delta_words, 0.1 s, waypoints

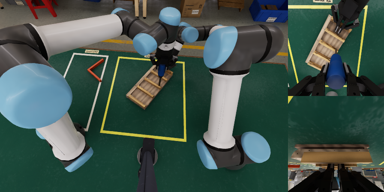R 122 805 618, -43 70 -58, 80 0 -60, 8. L 94 633 507, 0 100 0, 99 0 -10, 35. Camera 845, 0 88 47, 100 0 0

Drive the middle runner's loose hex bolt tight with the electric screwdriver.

R down 2 tipaway 0 open 1 L down 6 tipaway 0 close 15
